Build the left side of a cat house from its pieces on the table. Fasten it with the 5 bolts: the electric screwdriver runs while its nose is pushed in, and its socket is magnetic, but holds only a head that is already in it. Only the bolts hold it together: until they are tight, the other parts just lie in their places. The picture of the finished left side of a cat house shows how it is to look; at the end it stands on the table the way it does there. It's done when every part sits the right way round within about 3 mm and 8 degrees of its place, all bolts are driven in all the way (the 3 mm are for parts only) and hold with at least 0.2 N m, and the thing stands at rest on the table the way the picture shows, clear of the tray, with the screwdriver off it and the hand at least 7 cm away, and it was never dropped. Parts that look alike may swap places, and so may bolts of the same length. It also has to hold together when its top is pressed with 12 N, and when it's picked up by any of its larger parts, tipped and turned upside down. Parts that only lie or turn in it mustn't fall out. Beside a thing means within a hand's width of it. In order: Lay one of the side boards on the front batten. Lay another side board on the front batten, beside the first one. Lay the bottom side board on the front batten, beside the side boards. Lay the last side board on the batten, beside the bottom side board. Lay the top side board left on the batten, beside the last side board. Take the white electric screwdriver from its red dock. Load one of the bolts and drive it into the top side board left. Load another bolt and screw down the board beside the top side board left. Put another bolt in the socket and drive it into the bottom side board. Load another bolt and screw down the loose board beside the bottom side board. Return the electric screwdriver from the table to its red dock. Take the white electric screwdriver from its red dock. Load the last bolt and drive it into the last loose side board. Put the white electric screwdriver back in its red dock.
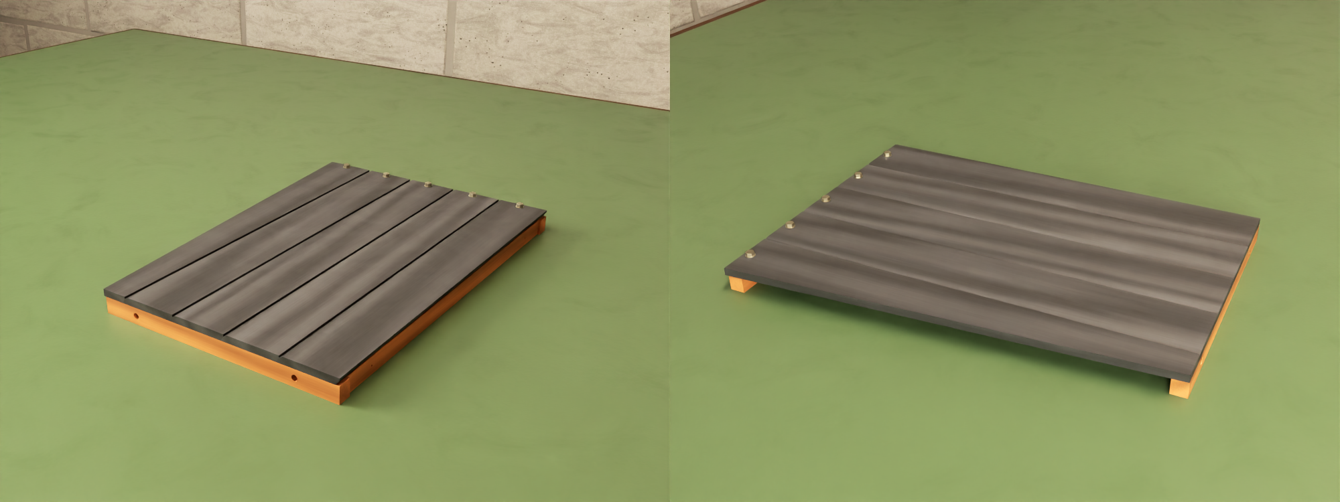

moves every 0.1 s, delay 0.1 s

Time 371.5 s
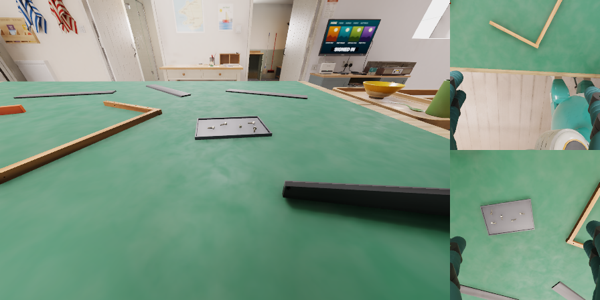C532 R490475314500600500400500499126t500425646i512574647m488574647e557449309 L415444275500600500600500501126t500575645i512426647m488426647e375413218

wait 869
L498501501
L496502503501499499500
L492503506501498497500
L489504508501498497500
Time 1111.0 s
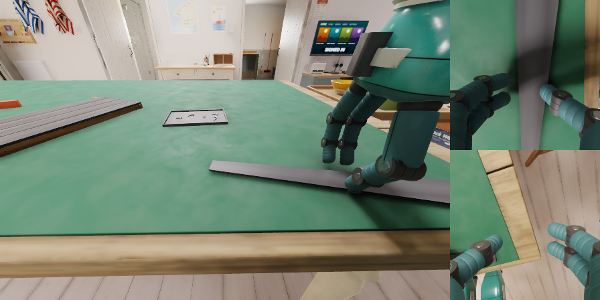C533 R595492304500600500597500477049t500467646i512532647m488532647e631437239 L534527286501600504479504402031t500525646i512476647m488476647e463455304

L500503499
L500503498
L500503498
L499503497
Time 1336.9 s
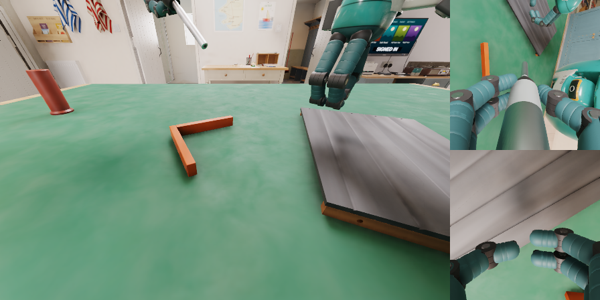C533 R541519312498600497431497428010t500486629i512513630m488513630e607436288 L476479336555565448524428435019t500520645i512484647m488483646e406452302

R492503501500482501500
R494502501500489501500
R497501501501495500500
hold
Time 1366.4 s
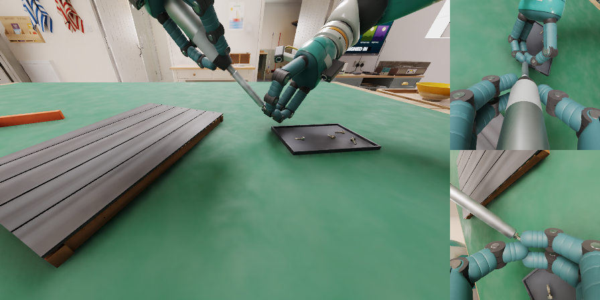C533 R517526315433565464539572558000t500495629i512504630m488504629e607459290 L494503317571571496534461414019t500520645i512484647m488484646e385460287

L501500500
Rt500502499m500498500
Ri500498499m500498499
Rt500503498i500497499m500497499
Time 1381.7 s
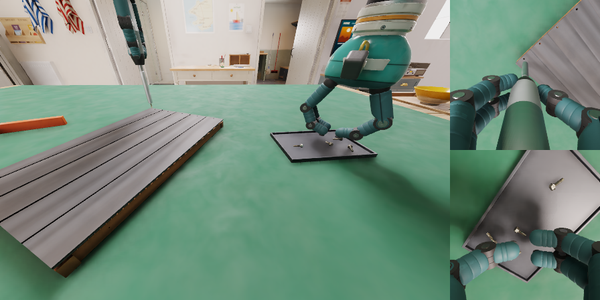C532 R550532314497600502427496569010t500486629i512513631m488513631e616448285 L452499351500600501535501406019t500520645i512485647m488484646e400445296

hold
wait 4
L501499501
L503500502
L504501503
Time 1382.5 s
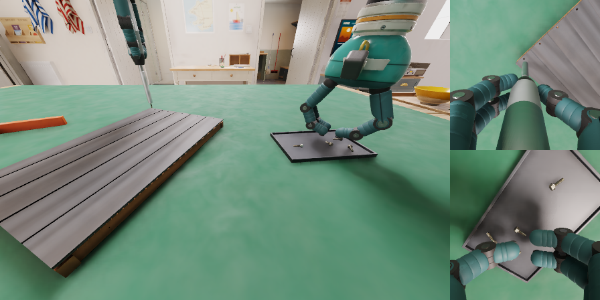C532 R550532314497600502427496569010t500486629i512513631m488513631e616448285 L452499351500600501535501406019t500520645i512485647m488484646e401446297

L502502503
L500502502
L500501501
hold
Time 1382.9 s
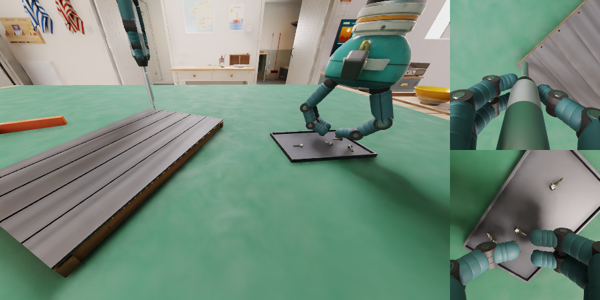C532 R550532314497600502427496569010t500486629i512513631m488513631e616448285 L453500352500600501535501406019t500520645i512485647m488484646e402446297

L501501500
hold
hold
hold
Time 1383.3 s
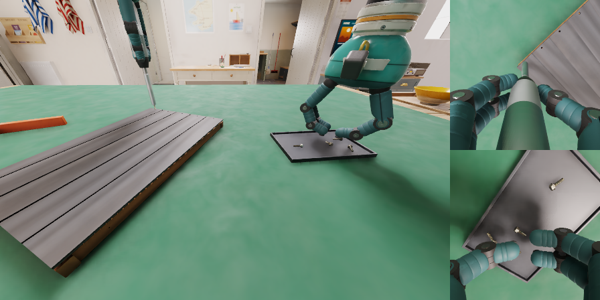C532 R550532313497600503427496569010t500486629i512513631m488513631e616448285 L454501352500600501535501406019t500520645i512485647m488484646e402446297

hold
hold
hold
L500500500
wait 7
L500502500
L500503500
L500504500
hold
hold
L500504500
hold
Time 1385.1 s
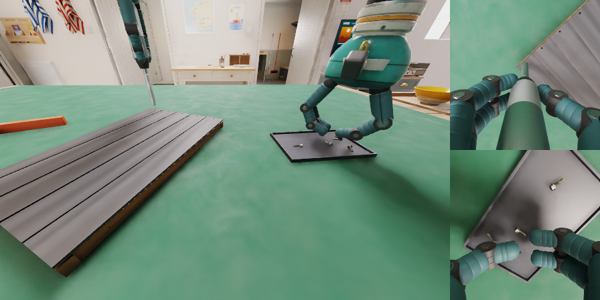C532 R550532314497600503427496569010t500486629i512513631m488513631e616448285 L454501352500600501535501406019t500520645i512485647m488484646e402447298

hold
L500504500
hold
Li500520491
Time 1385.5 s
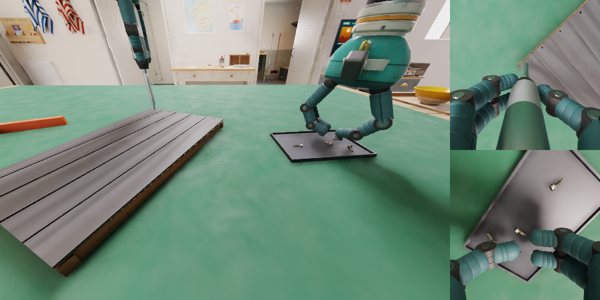C532 R550532314497600503427496569010t500486629i512513631m488513631e616448285 L453501352500600501535501406019t500520645i512485647m488484646e402447298

L500504500
hold
L500501500
L500502500
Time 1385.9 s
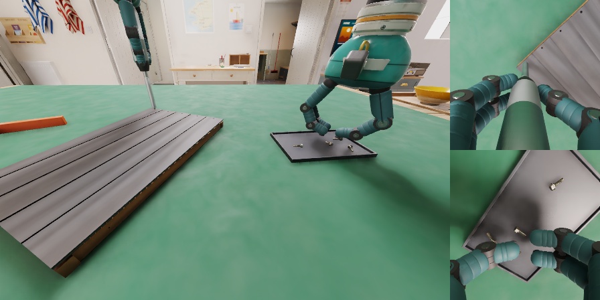C532 R550532313497600502427496569010t500486629i512513631m488513631e616447285 L453502352500600501535501406019t500520645i512485647m488484646e402447297

L500503500
L500504500
hold
hold
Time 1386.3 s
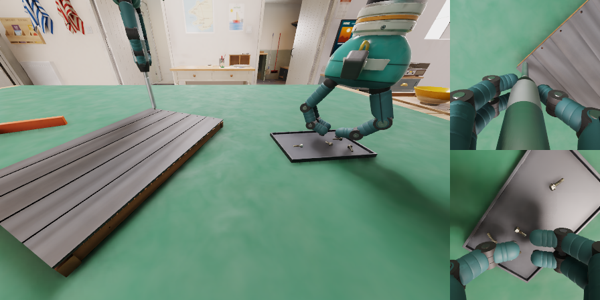C532 R550532314497600503427496569010t500486629i512513631m488513631e616448285 L453503352500600501535501406019t500520645i512485647m488484646e401447298

L500504500
hold
L500504501
L500504501
hold
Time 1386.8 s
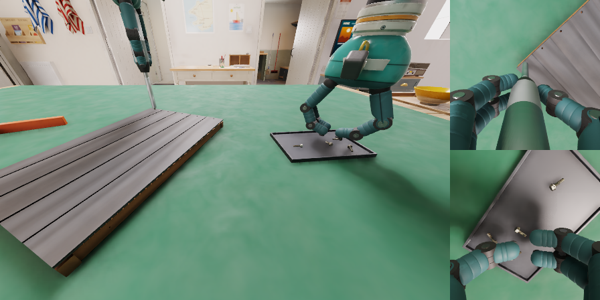C532 R550532314497600503427496569010t500486629i512513631m488513631e616448285 L453503352500600501535501406019t500520645i512485647m488484646e402448298

L500504500
L500505500
hold
hold
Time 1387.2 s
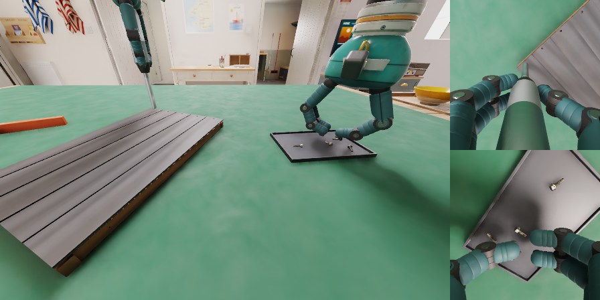C532 R550532314497600503427496569010t500486629i512513631m488513631e616448285 L454503352500600501535501406019t500520645i512485647m488484646e402448298

hold
hold
hold
L500505500
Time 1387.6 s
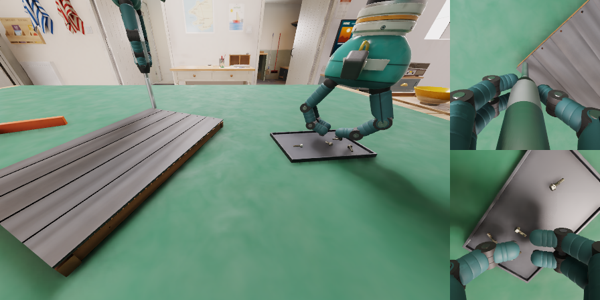C532 R550532314497600503427496569010t500486629i512513631m488513631e616448285 L454503352500600501535501406019t500520645i512485647m488484646e402448298

hold
hold
hold
hold
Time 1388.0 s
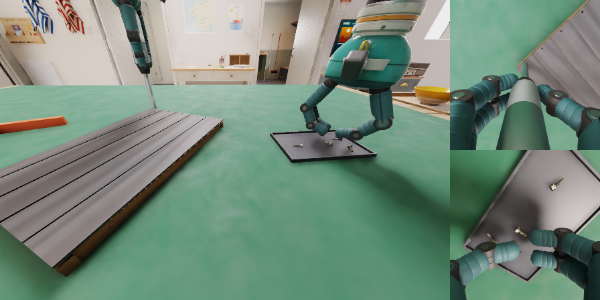C532 R550532314497600503427496569010t500486629i512513631m488513631e616448285 L454504352500600501535501406019t500520645i512485647m488484646e401448298

hold
hold
L500505500
hold
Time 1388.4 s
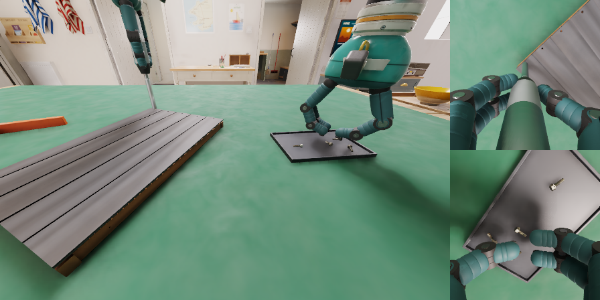C532 R550532314497600503427496569010t500486629i512513631m488513631e616448285 L454504352500600501535501406019t500520645i512485647m488484646e401448298

hold
hold
hold
hold
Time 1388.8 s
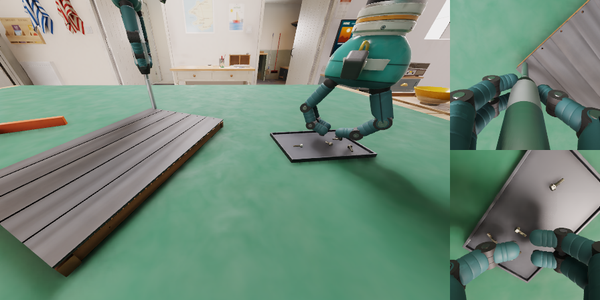C532 R550532314497600503427496569010t500486629i512513631m488513631e616448285 L454504352500600501535501406019t500520645i512485647m488484646e401448298

hold
hold
hold
hold
